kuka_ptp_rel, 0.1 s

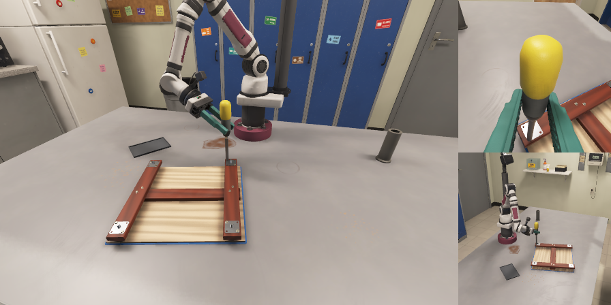R joints 44 34 122 28 87 -4, 297 -25 157, 23 84 -49, 97 -26 0, 29. Camera 867 158 434, -81 -26 -52, -29 96 -2

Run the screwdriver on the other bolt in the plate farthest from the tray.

GRIP(0.0)
